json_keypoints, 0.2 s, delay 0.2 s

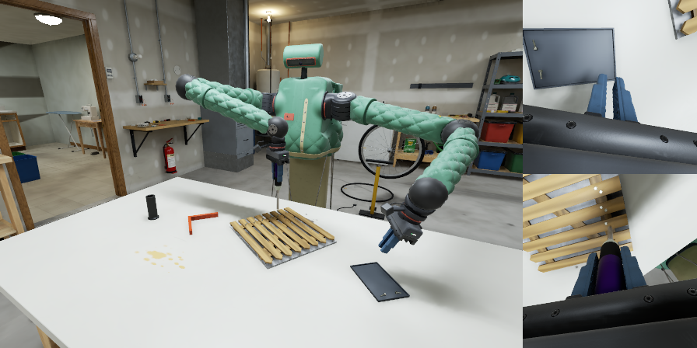R 620 109 197, -2 2 -100, -56 -83 0, 30. L 768 544 87, 0 -39 -92, -91 -39 17, 10. Base. Camera 1536 539 539, -83 -46 -31, -48 88 0
{"right": {"points": [621.4, 107.4, 317.2, 633.5, 129.9, 197.3, 605.6, 88.8, 197.1]}, "left": {"points": [768.4, 590.6, 198.0, 754.2, 538.4, 89.9, 781.5, 550.2, 84.8]}, "base": [0.0, 0.0, 0.000]}

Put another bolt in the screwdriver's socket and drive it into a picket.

{"right": {"points": [622.5, 105.8, 309.7, 631.7, 124.0, 189.8, 609.6, 91.4, 189.7]}, "left": {"points": [834.8, 601.8, 172.7, 821.3, 585.9, 53.6, 846.9, 601.7, 52.4]}, "base": [0.0, -0.1, 0.000]}
